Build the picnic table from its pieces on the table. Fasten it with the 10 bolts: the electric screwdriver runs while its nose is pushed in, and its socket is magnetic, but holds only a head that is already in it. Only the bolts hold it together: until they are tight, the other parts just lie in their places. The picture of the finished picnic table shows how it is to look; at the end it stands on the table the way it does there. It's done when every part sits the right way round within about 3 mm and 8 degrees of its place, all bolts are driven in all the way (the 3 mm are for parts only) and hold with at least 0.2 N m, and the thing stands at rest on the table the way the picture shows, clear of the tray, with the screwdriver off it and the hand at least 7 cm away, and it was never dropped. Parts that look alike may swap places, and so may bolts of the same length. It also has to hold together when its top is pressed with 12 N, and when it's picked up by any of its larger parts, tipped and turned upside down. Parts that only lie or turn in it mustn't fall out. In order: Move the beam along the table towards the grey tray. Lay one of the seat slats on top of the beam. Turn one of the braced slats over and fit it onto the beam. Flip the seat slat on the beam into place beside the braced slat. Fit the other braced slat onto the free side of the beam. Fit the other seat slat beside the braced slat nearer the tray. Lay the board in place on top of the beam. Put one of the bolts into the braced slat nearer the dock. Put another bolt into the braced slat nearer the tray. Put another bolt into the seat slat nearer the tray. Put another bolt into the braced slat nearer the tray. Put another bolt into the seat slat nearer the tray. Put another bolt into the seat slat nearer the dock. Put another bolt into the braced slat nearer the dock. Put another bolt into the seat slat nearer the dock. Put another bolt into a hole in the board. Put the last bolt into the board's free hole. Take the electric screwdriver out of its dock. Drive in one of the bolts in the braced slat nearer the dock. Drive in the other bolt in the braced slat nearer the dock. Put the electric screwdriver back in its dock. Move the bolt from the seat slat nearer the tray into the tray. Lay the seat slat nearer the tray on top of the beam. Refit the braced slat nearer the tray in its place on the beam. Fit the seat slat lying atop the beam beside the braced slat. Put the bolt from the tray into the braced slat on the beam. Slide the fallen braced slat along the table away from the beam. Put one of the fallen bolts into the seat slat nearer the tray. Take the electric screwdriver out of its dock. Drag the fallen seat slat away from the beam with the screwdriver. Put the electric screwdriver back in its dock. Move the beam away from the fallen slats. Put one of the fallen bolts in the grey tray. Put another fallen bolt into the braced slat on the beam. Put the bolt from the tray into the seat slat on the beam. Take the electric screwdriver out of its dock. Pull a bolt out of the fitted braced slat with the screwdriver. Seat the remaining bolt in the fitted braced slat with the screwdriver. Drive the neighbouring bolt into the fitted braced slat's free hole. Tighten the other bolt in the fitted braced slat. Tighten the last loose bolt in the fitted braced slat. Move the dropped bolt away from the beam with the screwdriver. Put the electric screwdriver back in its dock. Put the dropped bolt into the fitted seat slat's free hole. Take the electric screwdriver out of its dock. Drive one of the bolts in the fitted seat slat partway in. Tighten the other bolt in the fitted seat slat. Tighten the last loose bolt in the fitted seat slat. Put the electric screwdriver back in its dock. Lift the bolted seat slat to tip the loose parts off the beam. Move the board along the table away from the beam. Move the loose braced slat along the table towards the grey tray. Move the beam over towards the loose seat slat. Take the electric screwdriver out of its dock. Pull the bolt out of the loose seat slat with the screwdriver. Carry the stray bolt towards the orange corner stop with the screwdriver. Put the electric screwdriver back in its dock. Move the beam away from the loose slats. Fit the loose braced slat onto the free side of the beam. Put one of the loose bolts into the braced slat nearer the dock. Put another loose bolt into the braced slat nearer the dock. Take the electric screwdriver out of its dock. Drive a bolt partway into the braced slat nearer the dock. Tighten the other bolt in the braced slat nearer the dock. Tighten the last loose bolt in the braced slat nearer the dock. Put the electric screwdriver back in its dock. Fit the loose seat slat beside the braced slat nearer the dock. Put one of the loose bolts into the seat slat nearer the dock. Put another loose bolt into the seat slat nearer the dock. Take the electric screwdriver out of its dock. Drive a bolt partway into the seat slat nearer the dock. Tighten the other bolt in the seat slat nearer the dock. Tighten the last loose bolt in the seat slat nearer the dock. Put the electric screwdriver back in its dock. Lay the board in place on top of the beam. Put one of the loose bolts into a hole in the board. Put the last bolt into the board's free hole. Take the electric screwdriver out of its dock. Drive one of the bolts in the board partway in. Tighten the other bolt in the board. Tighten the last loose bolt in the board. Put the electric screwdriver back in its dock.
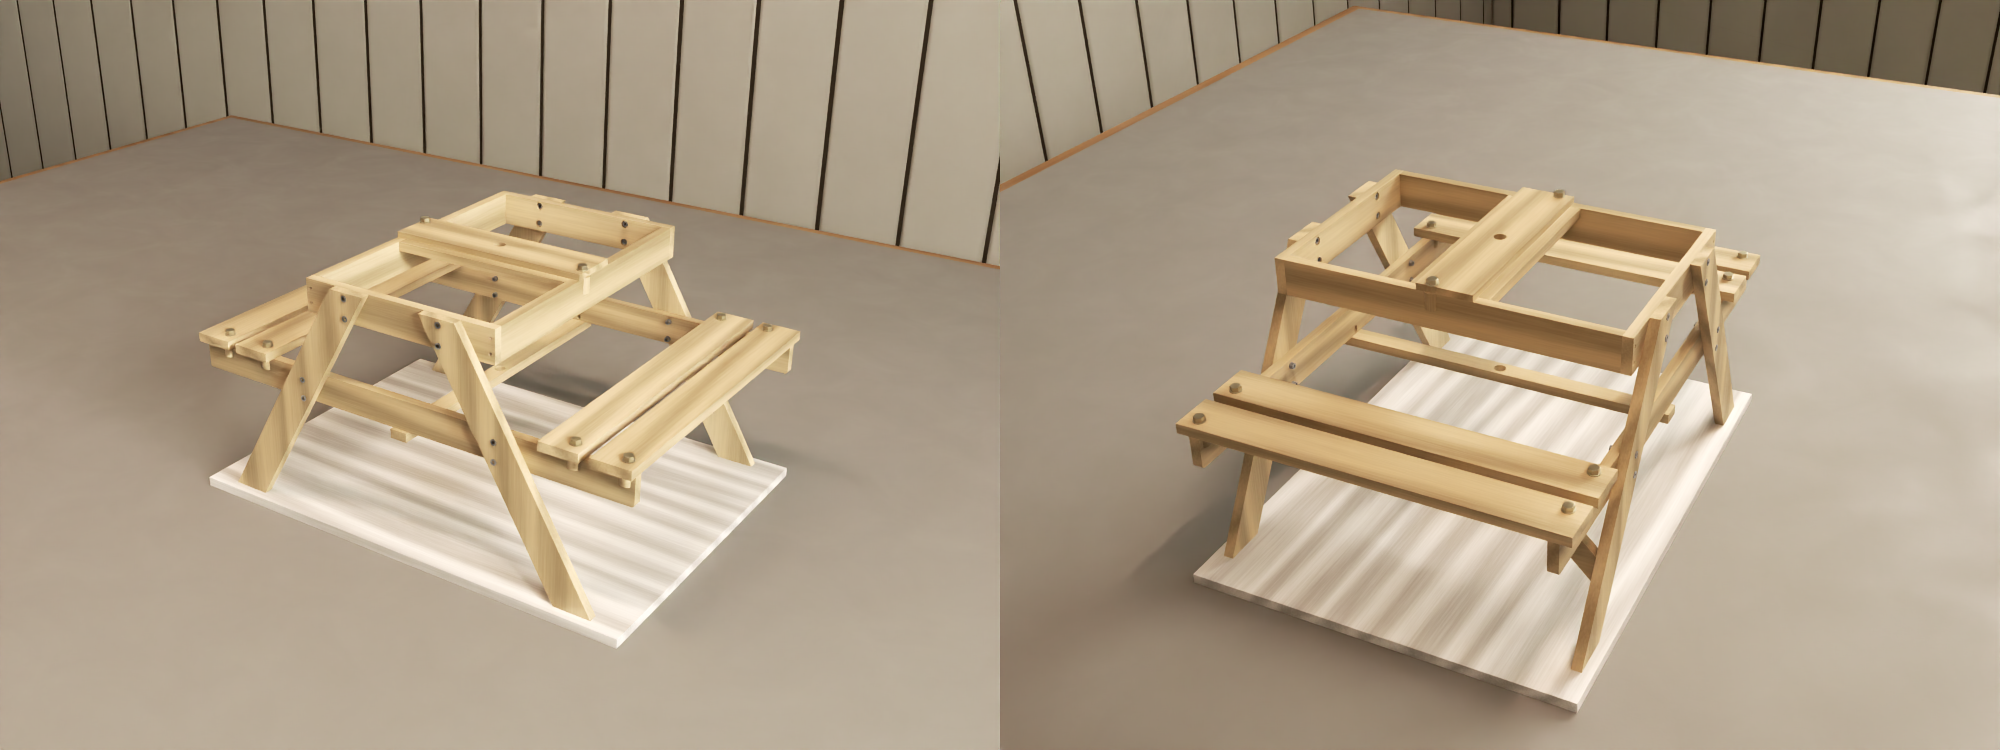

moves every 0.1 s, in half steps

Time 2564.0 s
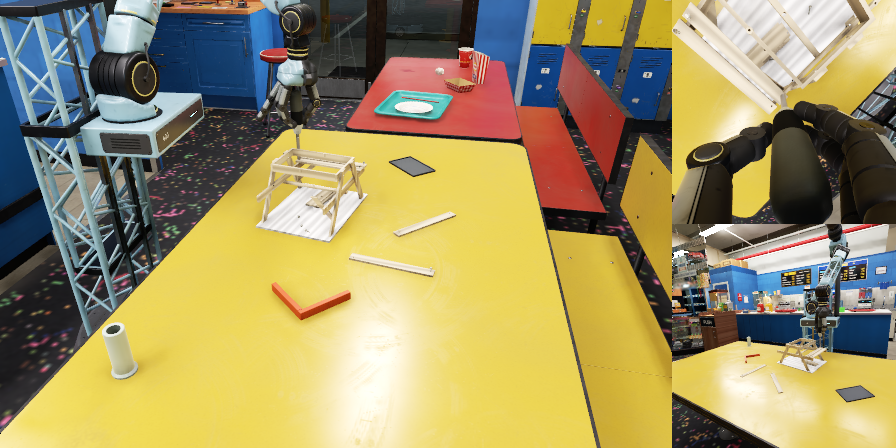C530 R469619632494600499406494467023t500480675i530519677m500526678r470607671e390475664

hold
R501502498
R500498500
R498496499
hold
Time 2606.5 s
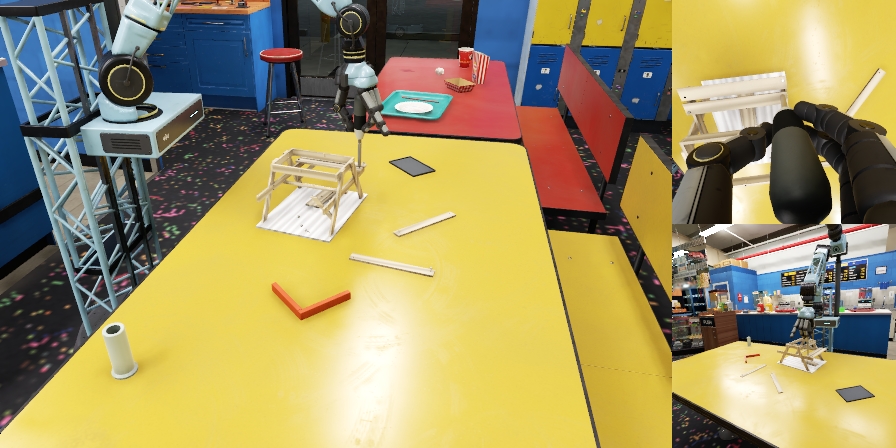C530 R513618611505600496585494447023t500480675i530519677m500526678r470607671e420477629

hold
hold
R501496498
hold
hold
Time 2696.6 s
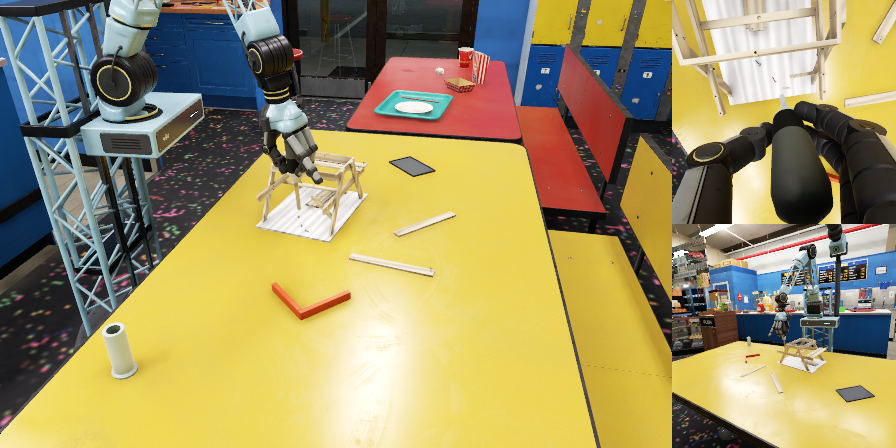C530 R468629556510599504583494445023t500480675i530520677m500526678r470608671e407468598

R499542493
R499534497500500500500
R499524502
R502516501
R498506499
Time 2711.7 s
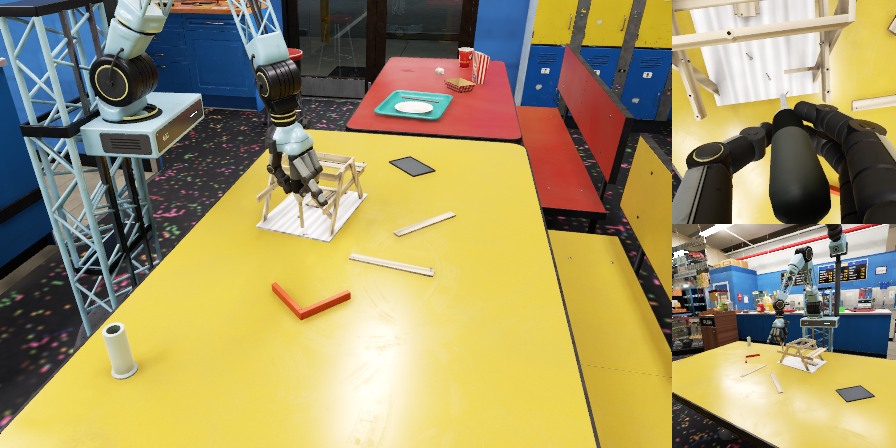C530 R472640553508600504584496446023t500480675i530519677m500526678r470608671e417474592

R533508511495500502500
R530510507495500502500
R521510507
R512510504497500501500
R504508500
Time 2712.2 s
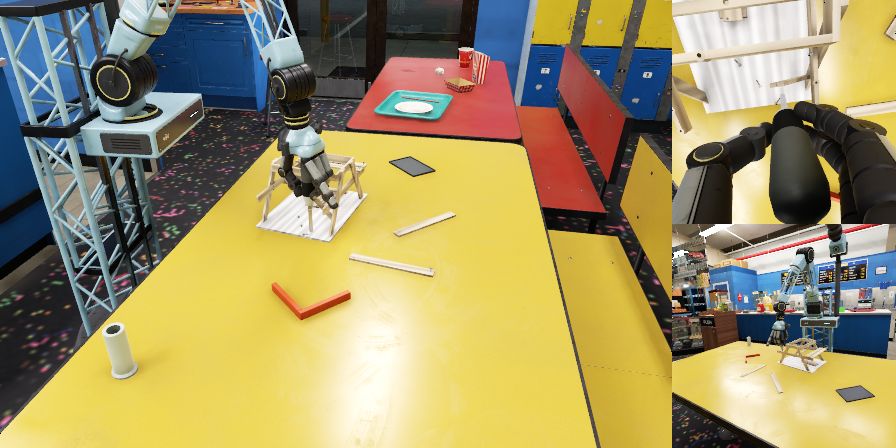C530 R477643555506600501584495446023t500480675i530519677m500526678r470608671e424478596

hold
R497500501
hold
hold
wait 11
R500500500
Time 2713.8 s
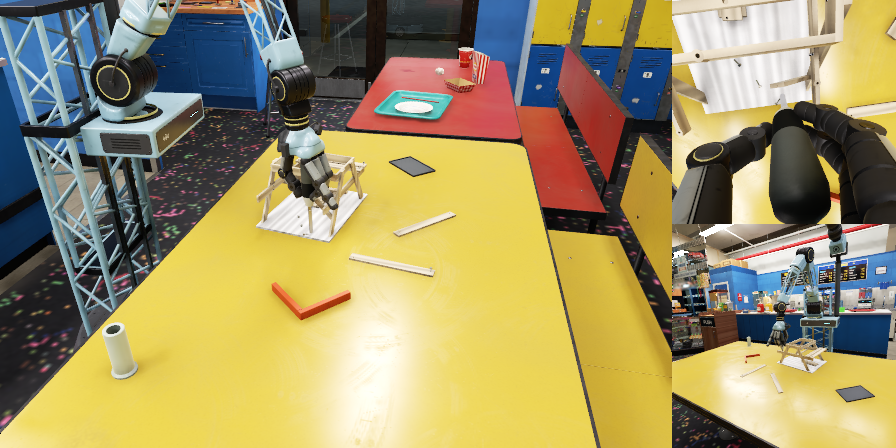C530 R477643555506600501584495446023t500480675i530519677m500526678r470608671e424478596

hold
R501500498
hold
R498500499
R498502499
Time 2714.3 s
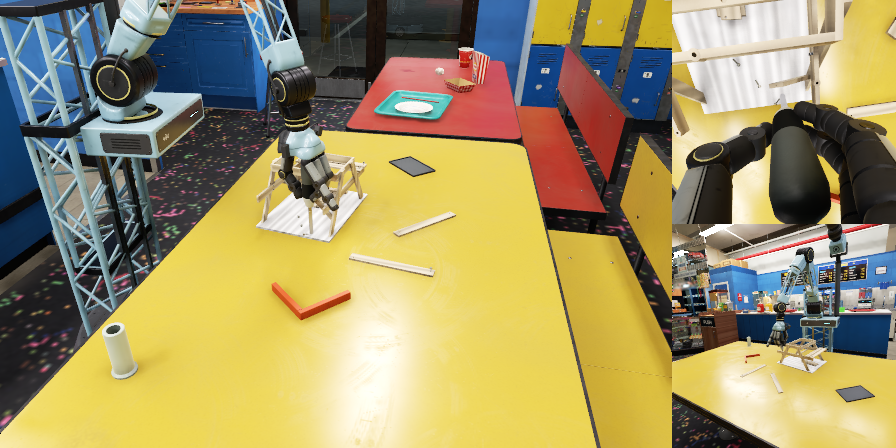C530 R477644555506600501584495446023t500480675i530519677m500526678r470608671e425478596

hold
R500498500
hold
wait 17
R497498501
R496498500
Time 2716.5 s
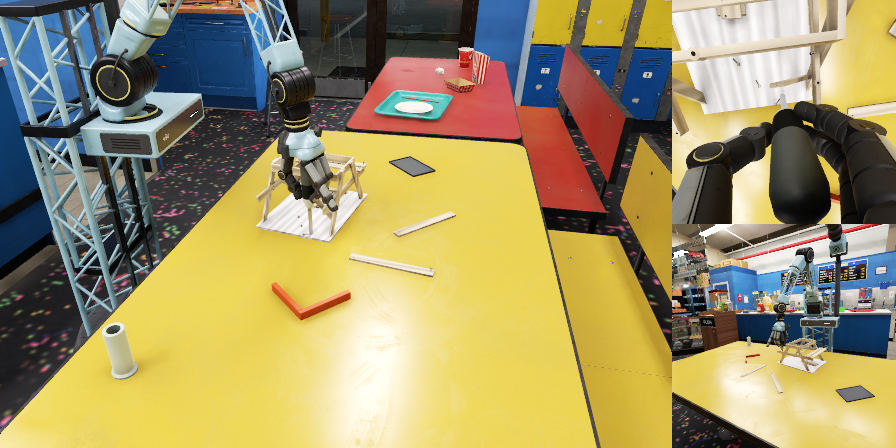C530 R477645555506600501584495446023t500480675i530519677m500526678r470608671e425478595

R492498498
R490496497
R488496496
R488498496
R488498496
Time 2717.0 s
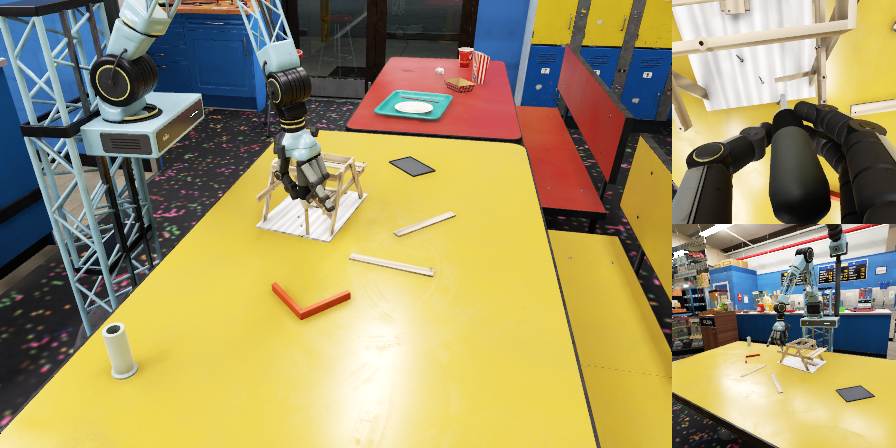C530 R475644554507600500584495446023t500480675i530519677m500526678r470608671e424478594

R488498496
R491498495
R491498495
R490498497
R490494497
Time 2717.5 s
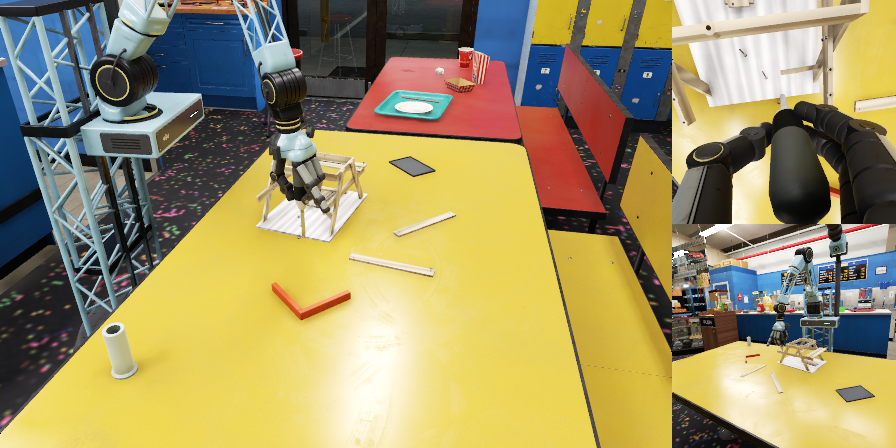C530 R472645553506600501584495446023t500480675i530519677m500526678r470608671e423477593

R495492497
R498482499
R502472501
R504468502
R504474502
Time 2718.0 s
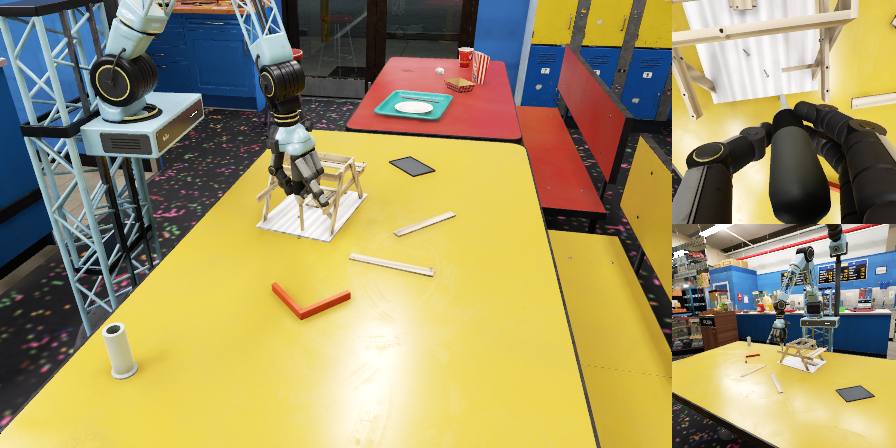C530 R472640553507600501584495446023t500480675i530519677m500526678r470608671e419475595

R502484501
R500494500
hold
hold
hold
hold
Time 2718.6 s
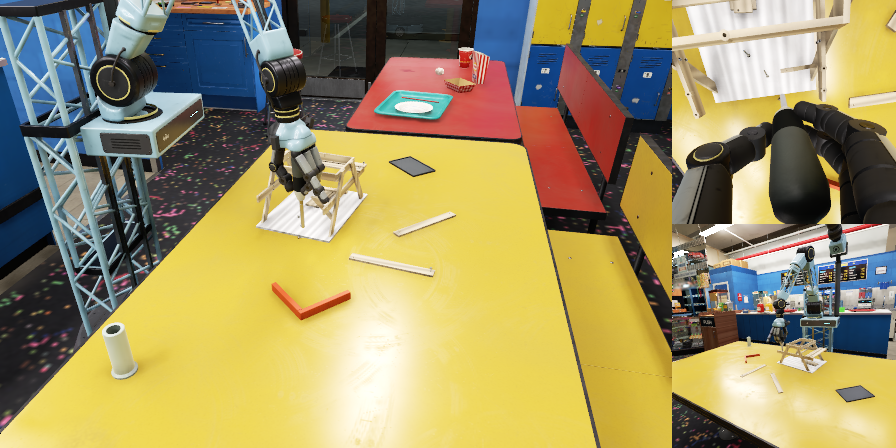C530 R472638553506600501584495446023t500480675i530519677m500526678r470608671e418474596

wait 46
R497498496
R496500491
R494502486501502498500
R493502478
R493504476
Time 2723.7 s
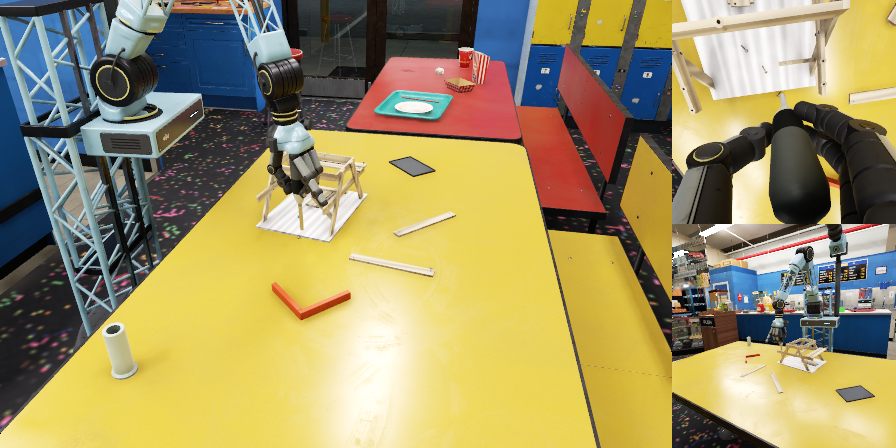C530 R471639550507600501583495445023t500480675i530519677m500526678r470608671e418474594

R493504476e508508489
R493502483
R496498491
R497498496
R501498498
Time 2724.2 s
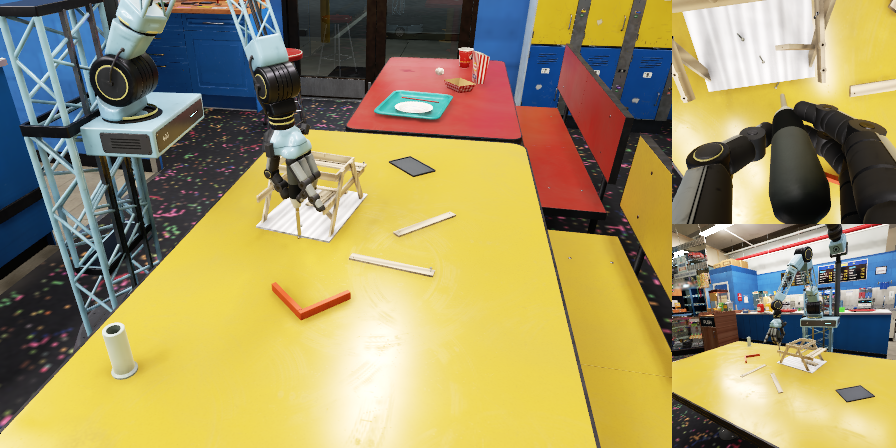C530 R470640546507600501583495445023t500480675i530519677m500526678r470608671e419475592

hold
hold
hold
hold
hold
hold
hold
hold
hold
hold
hold
Rm500481494
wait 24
R501498503503500499500
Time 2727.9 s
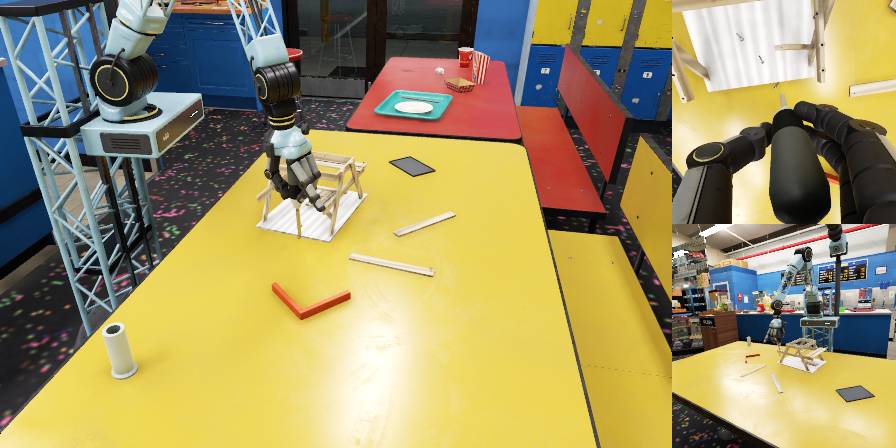C530 R470640546507600501583495445023t500480675i530519677m500526678r470608671e419475592

R501500507
R501504514505500498500
R505506521505498498500
R504510518505498498500
R502512513
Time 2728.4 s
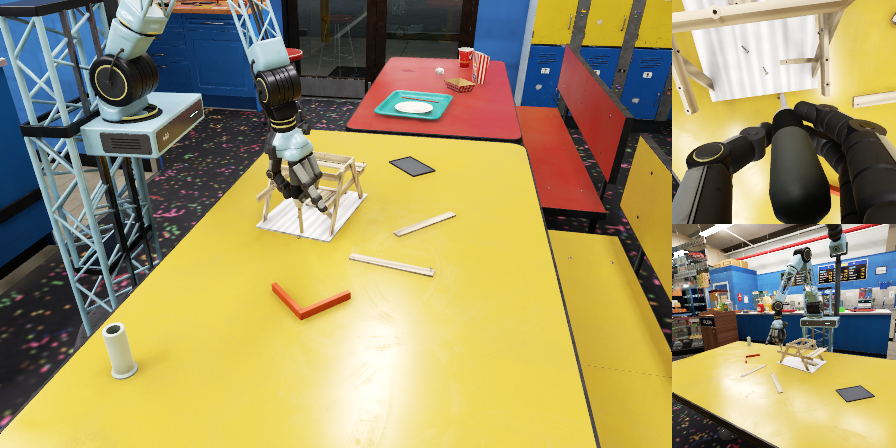C530 R471642550508600505584496446023t500480675i530519677m500526678r470608671e420476590

R502510505503500499500
R499506502
hold
hold
R500498500
hold
